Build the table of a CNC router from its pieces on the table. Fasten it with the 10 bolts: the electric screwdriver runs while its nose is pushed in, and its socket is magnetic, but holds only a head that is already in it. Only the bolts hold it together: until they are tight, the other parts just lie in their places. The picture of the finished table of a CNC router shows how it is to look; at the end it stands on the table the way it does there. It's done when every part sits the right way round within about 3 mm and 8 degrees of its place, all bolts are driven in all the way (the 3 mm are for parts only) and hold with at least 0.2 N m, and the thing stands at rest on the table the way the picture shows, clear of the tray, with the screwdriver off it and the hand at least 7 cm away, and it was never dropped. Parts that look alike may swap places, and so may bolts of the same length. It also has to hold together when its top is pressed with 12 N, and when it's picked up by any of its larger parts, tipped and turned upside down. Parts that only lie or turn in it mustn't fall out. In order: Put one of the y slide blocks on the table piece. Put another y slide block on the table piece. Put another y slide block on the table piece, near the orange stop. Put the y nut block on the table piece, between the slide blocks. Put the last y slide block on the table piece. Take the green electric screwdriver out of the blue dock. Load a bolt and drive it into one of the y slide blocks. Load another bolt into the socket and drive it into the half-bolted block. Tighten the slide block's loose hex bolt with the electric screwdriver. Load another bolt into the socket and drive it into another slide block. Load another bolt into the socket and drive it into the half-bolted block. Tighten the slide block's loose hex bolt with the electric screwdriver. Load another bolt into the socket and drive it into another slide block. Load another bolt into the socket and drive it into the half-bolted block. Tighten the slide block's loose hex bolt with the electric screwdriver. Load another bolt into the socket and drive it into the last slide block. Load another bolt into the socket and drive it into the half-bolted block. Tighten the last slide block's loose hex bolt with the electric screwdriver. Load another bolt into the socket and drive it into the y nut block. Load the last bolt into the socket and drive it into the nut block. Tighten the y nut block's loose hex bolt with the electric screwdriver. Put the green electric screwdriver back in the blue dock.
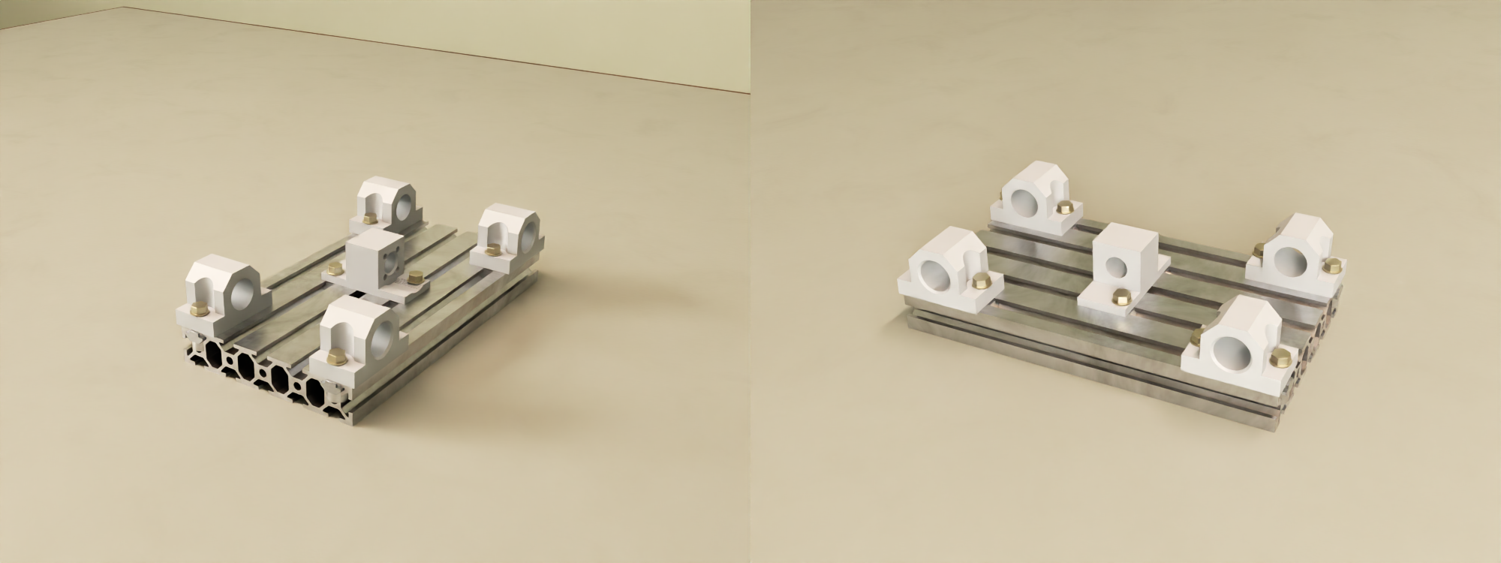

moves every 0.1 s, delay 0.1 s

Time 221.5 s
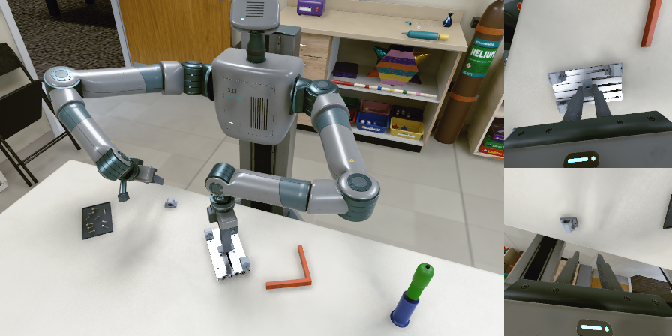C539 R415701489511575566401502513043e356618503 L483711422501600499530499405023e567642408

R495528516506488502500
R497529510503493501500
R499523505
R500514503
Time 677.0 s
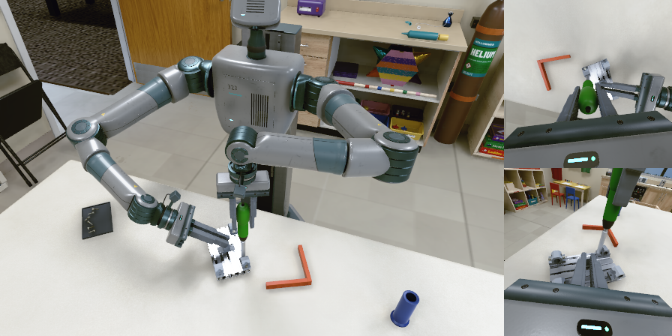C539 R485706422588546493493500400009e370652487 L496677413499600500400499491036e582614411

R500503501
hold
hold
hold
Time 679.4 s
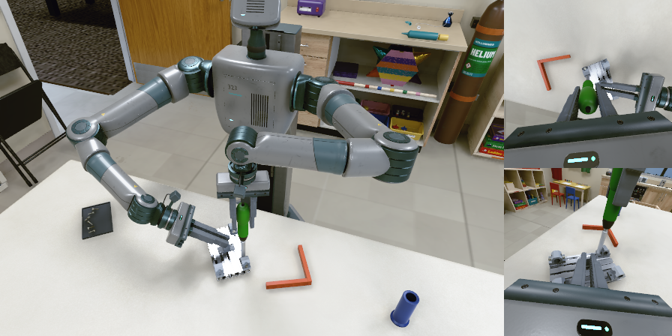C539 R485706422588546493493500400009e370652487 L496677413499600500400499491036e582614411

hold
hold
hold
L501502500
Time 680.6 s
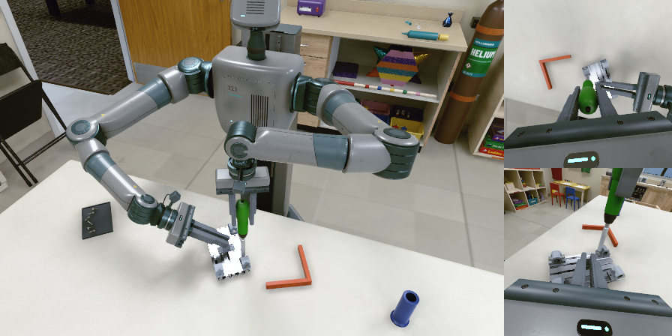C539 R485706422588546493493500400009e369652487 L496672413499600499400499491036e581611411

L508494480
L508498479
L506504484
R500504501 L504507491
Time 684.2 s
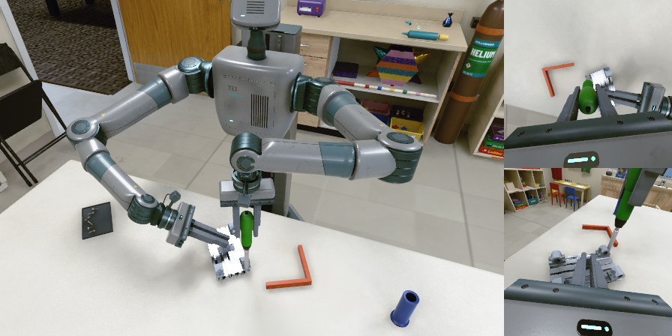C539 R485706422588547493493500400009e370652487 L499676405499600499400499491036e584615411

hold
R500504502
hold
hold
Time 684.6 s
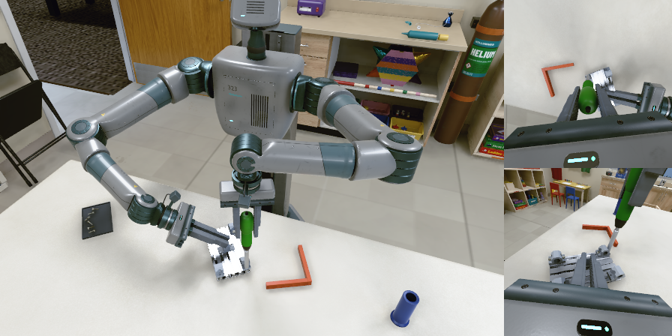C539 R485706422588546493493500400009e369652487 L499676405499600500400499491036e584615411

L500503500
hold
hold
L501503500
hold
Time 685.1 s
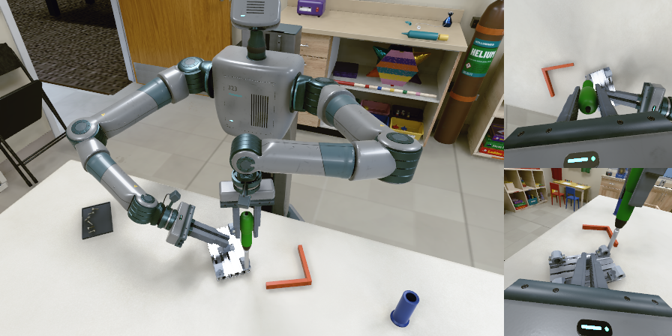C539 R485706422588546493493500400009e369653487 L499677405499600500400499491036e584615411

hold
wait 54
L501502501
L501499501
L501495500
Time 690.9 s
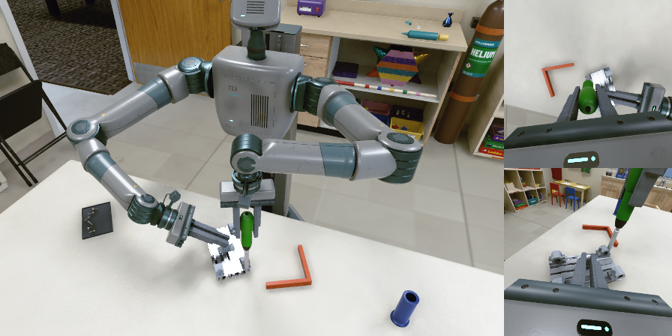C539 R485706422588546493493500400009e369653487 L499676405499600500400499491036e584615411

L501489500e498492501
L500480500
L499468500
L498462501
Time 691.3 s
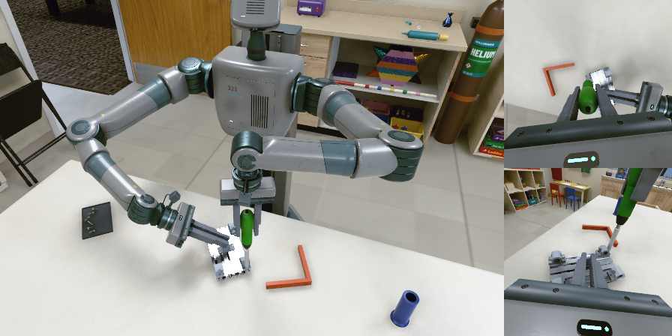C539 R485706422588546493493500400009e369653487 L499672405499600499400499491036e584612412

L499467502
R500501501 L500476502
R500494501 L501486501
R499485501501500501505
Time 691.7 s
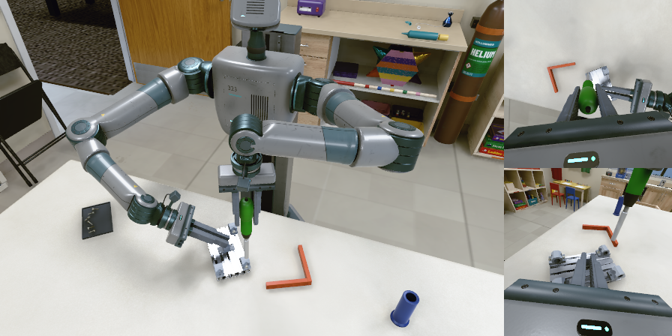C539 R485705422588547493493500400009e369652487 L499663405499600499400499491036e583608412

R496472502501500502500 L500496501
R487468505502501503500
R474476509504502507500
R460490513507504511500
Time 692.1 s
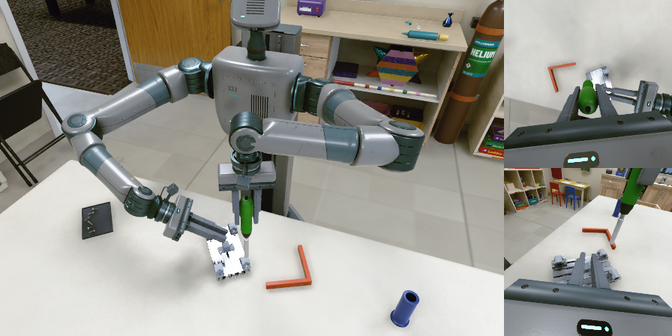C539 R480697424586551494491503400014e367644488 L499663405499600499400499491036e583607412

R446501516509506514500
R436507518511507517500
R429510520511508518500e481459526
R427511520511508519500
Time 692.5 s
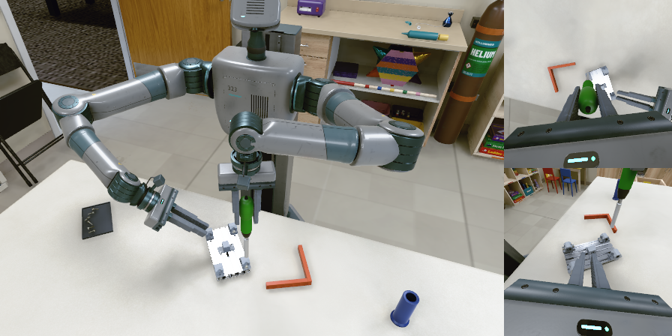C539 R463699428577564494483510402014e360631496 L499663405499600499400499491036e583607412

R426511519511509519500
R426512519511509520500
R425511518510510520500e491468522
R424511518510510520500
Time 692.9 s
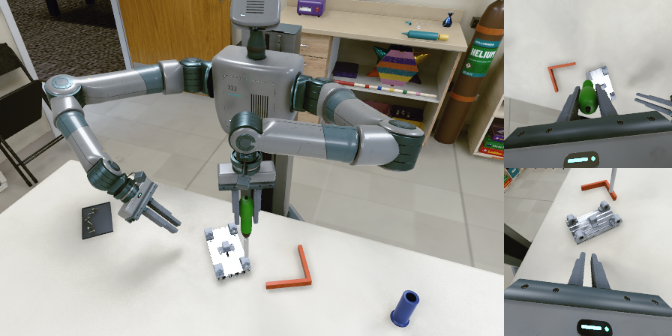C539 R439703434561579495471517406014e355620505 L499663405499600499400499491036e583607412

R423510518509511520500
R422510519508511520500
R422510519508512521500
R421510518507512521500e492492521
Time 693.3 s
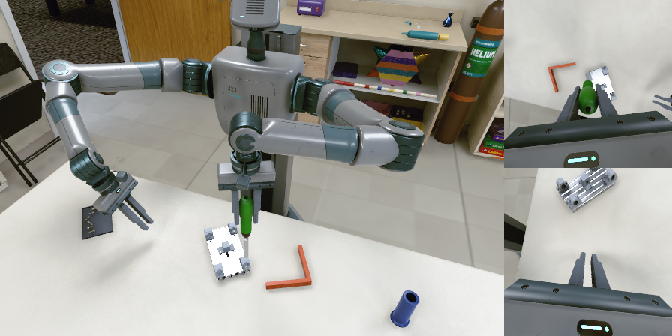C539 R411707440540592497454517413014e352613514 L499663405499600499400499491036e583607413

R422510518507512521500e490502522
R422509518506512520500
R422510520505513520500e491506522
R425509519504513520500e492508521
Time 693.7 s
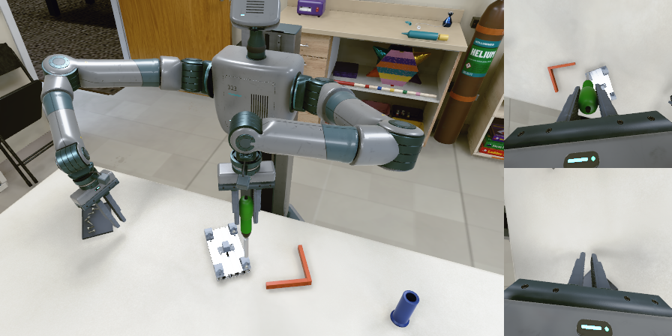C539 R390710445522597498441512420014e348613522 L499663405499600499400499491036e583607412

R431507518503512519500
R442505515502510517500
R456502511502507513500
R471501508501505509500
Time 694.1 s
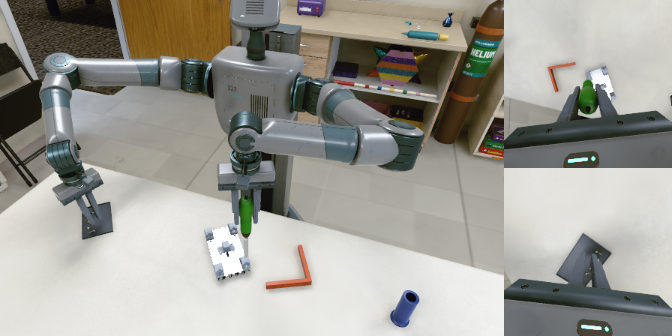C539 R370712450504600499431503428014e346615528 L498663405499600499400499491036e583607412

R484500505
hold
hold
hold
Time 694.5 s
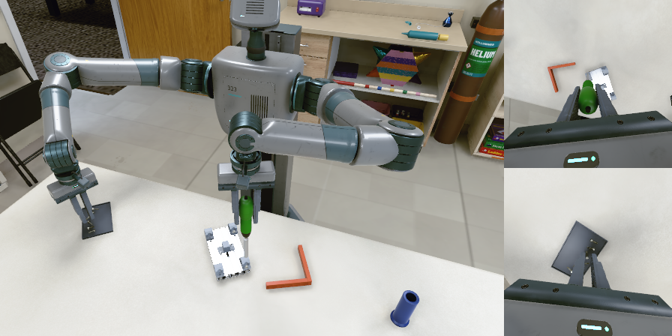C539 R366712451500600500429500430014e346615529 L498663405499600499400499491036e583607412

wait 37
R501500501
R501502501
R501505501
R501507502
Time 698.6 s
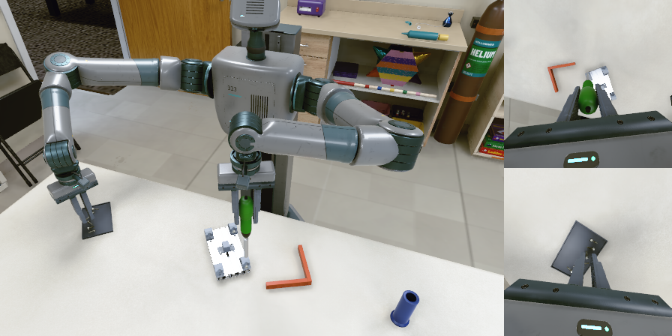C539 R366713451500600500429500430014e346615529 L499663405499600499400499491036e583607412

R501508502
R501508502e500509496
R501507501
R501506501e499512498
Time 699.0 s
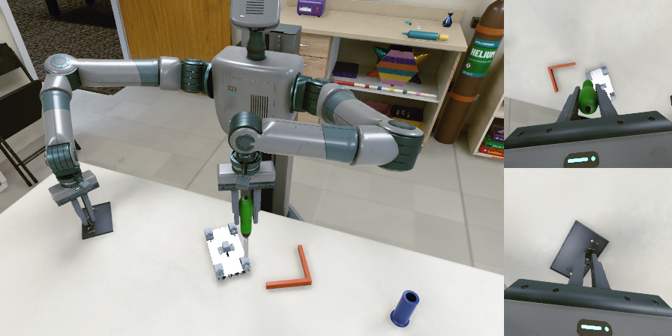C539 R366716451500600500429500430014e346617529 L499663405499600499400499491036e583607412

R502505501
R502504501
R502504501
R501503501
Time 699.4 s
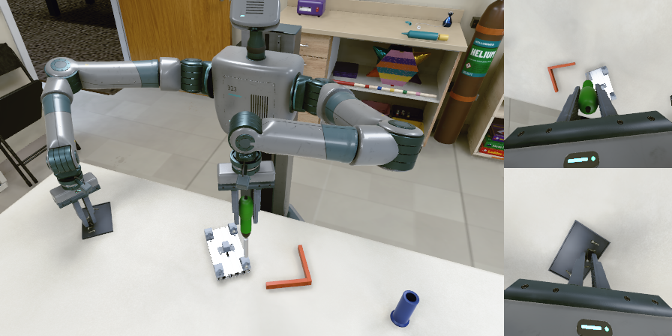C539 R366718452500600500429500430014e345619529 L498663405499600499400499491036e583607412

hold
hold
hold
R501499501500500500485
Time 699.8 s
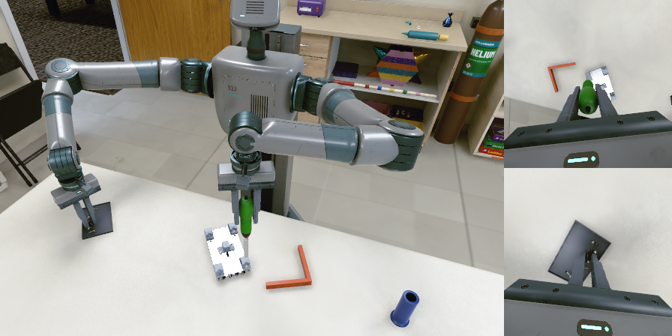C539 R366719452500600500429500430014e345620529 L498663405499600499400499491036e583607412

hold
hold
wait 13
R501497500
R501492501
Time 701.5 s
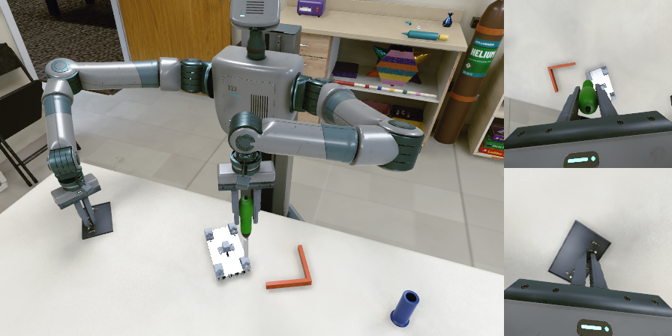C539 R366718452500600500429500430008e345620529 L498663405499600499400499491036e583607412

R501486501500499500500
R502483502500495500500
R503484504500490500500
R506489506500482500500
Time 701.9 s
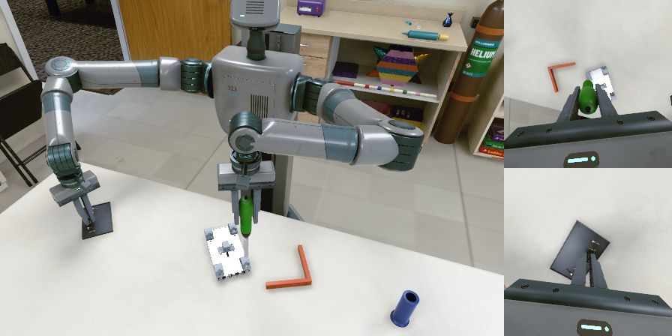C539 R367714452500600500434500425008e345618530 L499663405499600499400499491036e583607412

R508494508500475500500
R509497508500473500500
R509500508500474500500
R507505506500480500500
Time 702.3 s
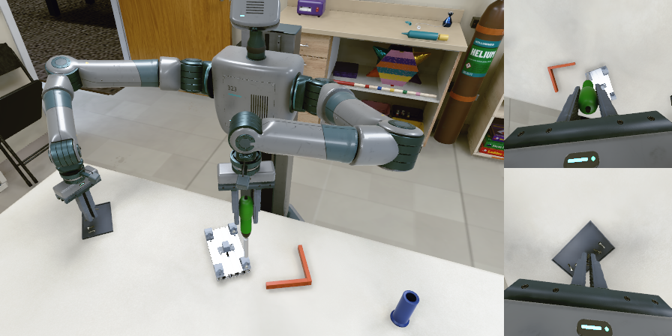C539 R369713454500600500457500410008e345619532 L499663405499600499400499491036e583607412

R505511504500487500500
R503513502
R501513501
R500508501
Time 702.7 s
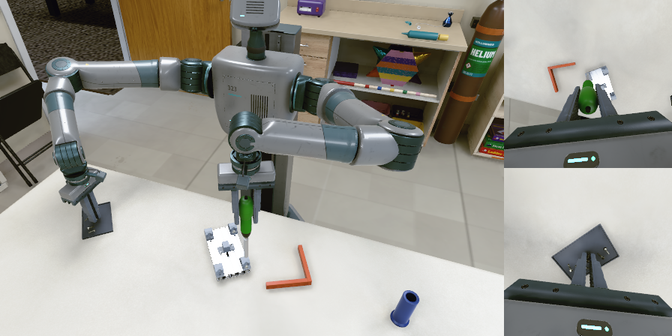C539 R369718455500600500465500406008e345620531 L498663405499600499400499491036e583607412

R500504501500499501514
R501501501500500501509
hold
R501499501500500500500
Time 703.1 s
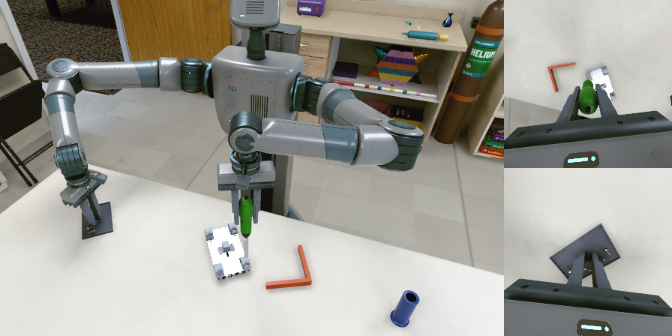C539 R369718455500600500465500406017e345621531 L499663405499600499400499491036e583607412

hold
hold
R501497501
R501493501e501495497
R500488501
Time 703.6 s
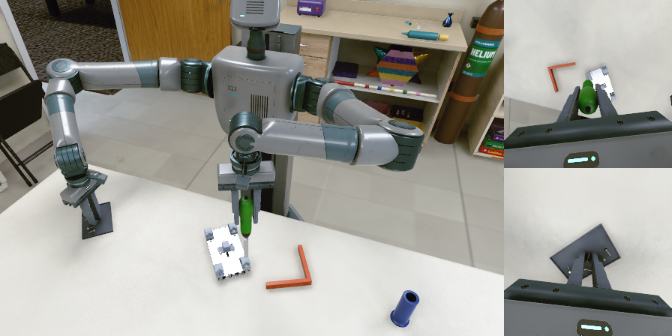C539 R369718455500600500465500406017e345621531 L498663405499600499400499491036e583607412

R496483502
R491481504
R487482506
R486486507
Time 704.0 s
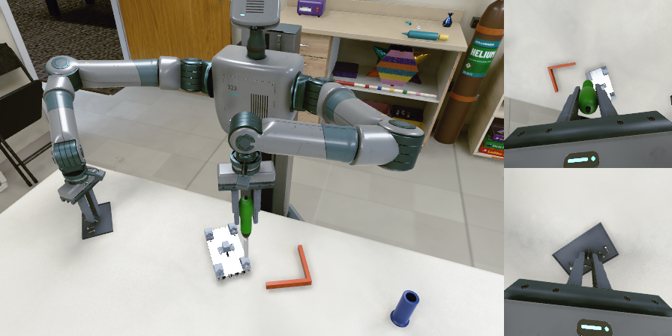C539 R368714456500600500465500406017e344618534 L499663405499600499400499491036e583607412

R490491505
R495495503500500500492
R498497501
hold
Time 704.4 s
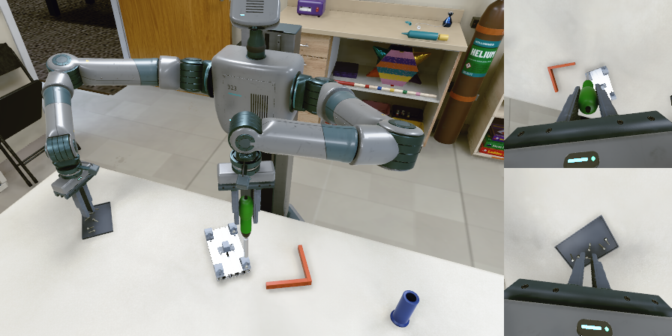C539 R364711457500600500465500406008e344618536 L498663405499600499400499491036e583607412

hold
hold
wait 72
R501499501500503500500
R501500501500507500500
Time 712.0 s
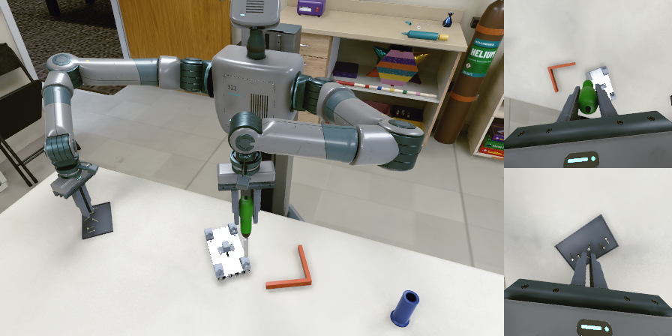C539 R364711457500600500465500406008e344618536 L498663405499600499400499491036e583607412

R502500501500514500500
R503500500500521500500
R504499499500528501500
R504499499500533501500e502497493
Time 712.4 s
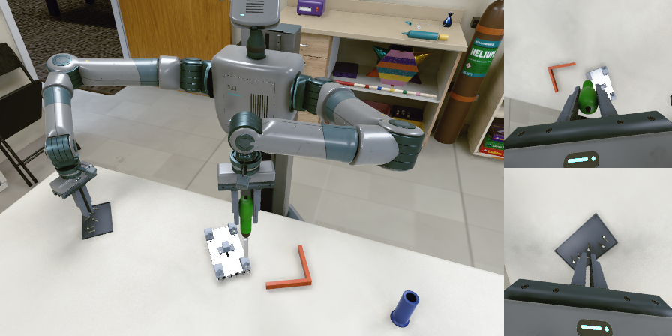C539 R365711457500600500447500415008e344619536 L498663405499600499400499491036e583607412

R504499499500536500500
R504499499500538500500
R505499499500538500500
R505500499500538500500
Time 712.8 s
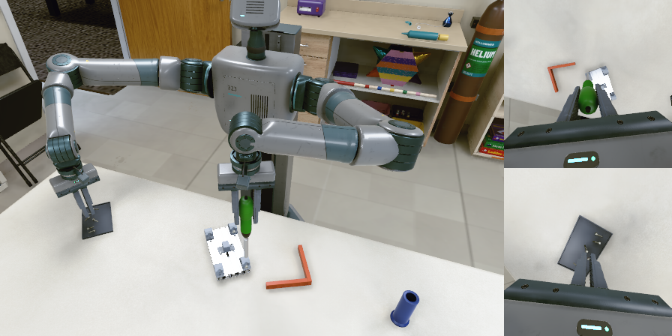C539 R366711456500600500417500444008e344618535 L498663405499600499400499491036e583607412

R505500499500538500500e502498493
R505500499500538500500
R505500499500538500500
R505499500500538500500
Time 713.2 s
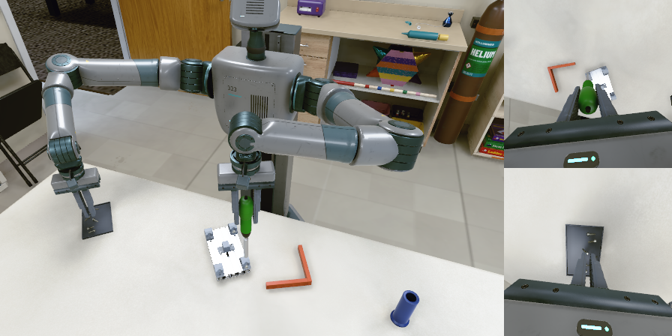C539 R367712455500600501401500487008e344617533 L499663405499600499400499491036e583607412

R505499500500538501500
R505499500500538501500e501498494
R505500500500538500500
R505500500500538500500
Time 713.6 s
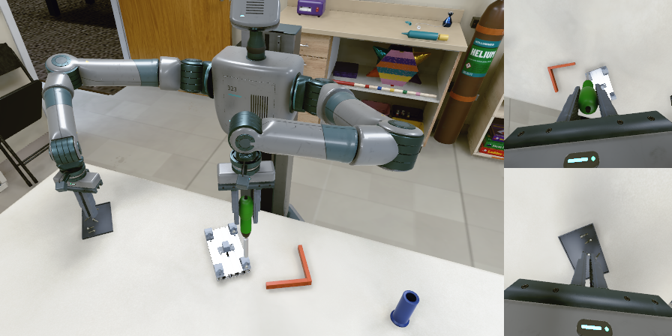C539 R369712455500600501404500529008e345617533 L498663405499600499400499491036e583607412

R504501500500538500500
R504500499500538500500e502498494
R504500499500539500500
R505499499500539501500
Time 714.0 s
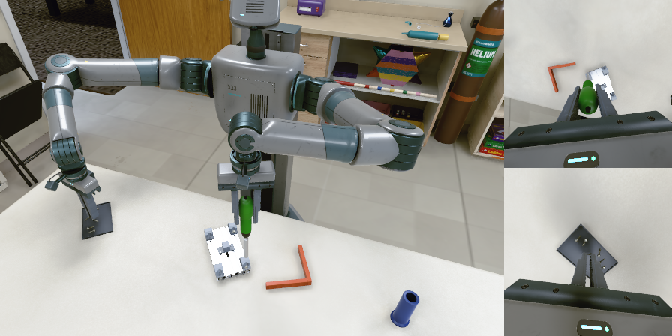C539 R369713455500600501421500562008e345617532 L499663405499600499400499491036e583607412

R505499499500538501500
R505500499500538500500
R505500499500538500500e502498494
R505500499500538500500
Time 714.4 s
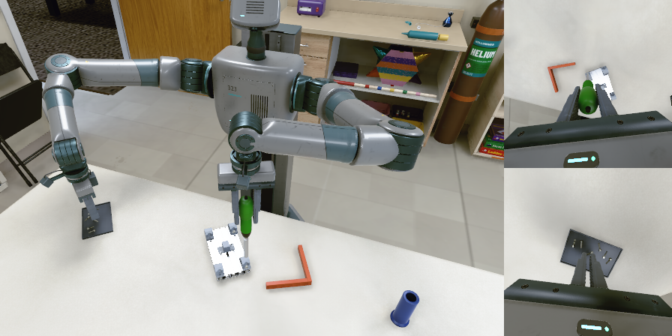C539 R371713454500600501454499589008e345617531 L499663405499600499400499491036e583607412

R505499499500538500500
R505499499500538500500
R505499499500538500500
R505499499500538501500
